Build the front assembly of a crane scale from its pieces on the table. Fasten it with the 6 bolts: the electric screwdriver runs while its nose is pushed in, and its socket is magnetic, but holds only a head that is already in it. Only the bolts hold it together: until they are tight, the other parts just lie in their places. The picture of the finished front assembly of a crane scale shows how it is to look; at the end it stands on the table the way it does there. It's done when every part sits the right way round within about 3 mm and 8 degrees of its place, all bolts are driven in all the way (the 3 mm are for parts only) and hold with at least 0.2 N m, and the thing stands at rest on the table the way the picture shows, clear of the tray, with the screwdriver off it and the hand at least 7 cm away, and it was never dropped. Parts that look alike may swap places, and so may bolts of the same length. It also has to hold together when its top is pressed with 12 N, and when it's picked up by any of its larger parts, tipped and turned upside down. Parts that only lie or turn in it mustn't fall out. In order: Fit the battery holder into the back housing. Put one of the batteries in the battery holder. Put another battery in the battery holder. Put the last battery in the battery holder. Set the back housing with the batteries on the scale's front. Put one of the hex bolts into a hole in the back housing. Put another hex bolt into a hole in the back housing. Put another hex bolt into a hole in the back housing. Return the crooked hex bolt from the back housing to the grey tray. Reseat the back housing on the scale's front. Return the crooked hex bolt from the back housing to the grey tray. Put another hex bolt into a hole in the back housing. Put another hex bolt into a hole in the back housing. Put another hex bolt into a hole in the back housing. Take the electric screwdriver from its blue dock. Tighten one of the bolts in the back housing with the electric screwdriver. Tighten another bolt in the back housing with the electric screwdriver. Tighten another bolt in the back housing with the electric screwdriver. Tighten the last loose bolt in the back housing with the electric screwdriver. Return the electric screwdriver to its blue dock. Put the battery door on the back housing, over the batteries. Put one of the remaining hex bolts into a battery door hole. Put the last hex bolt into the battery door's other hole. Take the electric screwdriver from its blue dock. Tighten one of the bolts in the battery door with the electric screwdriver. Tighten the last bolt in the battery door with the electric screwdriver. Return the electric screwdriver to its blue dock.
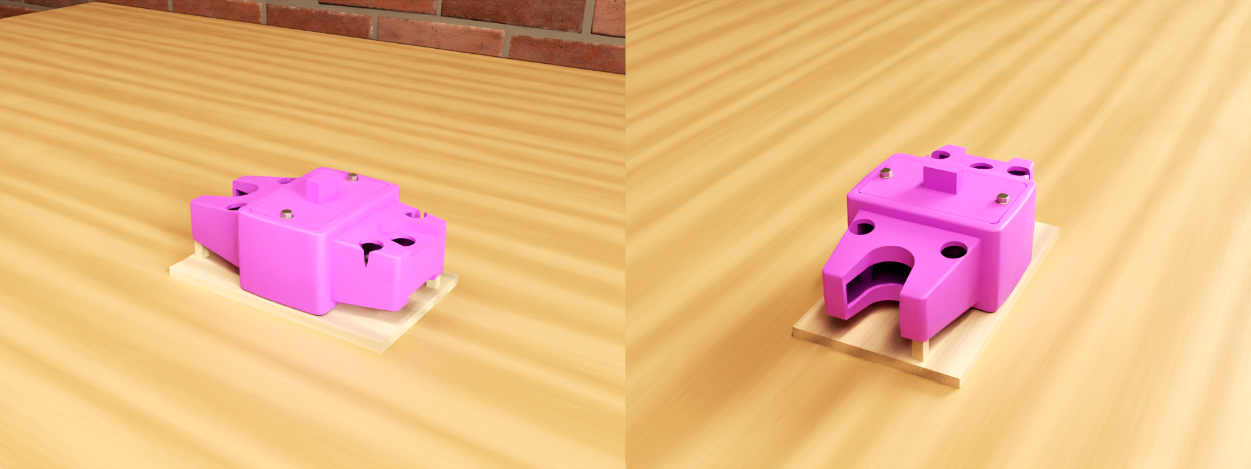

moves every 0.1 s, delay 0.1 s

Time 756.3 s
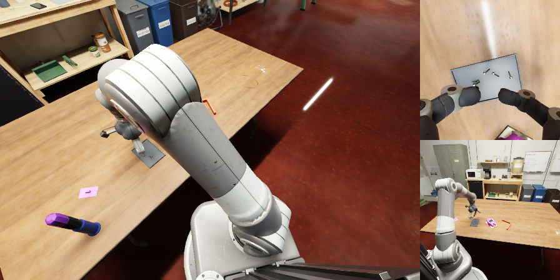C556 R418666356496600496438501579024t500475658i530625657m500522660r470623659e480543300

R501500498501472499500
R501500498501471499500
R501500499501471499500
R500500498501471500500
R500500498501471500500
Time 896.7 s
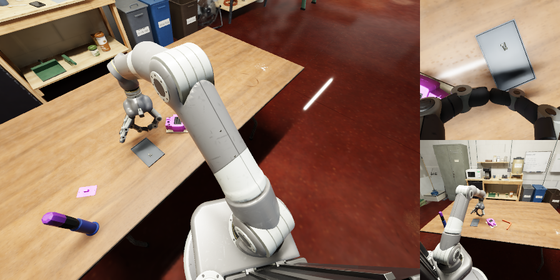C556 R429661375509598481413499451000t500487658i530616664m500509660r470615665e487552323

R531503513506471501500i500501499r500505496
R532502514506471502500
R532502514505471503500i500501499
R531502513505471504500
R531502513505472504500
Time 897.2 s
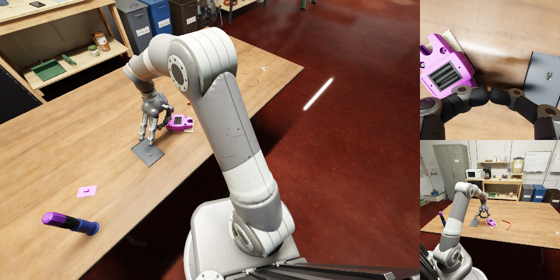C556 R446662383510599497454502411000t500487658i530617663m500508660r470619662e498544321

R529502513504472505500r500501499e522488495
R527502513503474505500
R523502512502479504500
R517501509501485503500
R511501505501490502500
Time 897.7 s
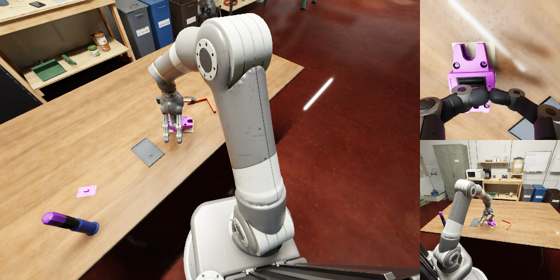C556 R459663389501600505496505400000t500487658i530617663m500508660r470618663e509540320

R506500503501494501500
hold
R500500500
hold
hold
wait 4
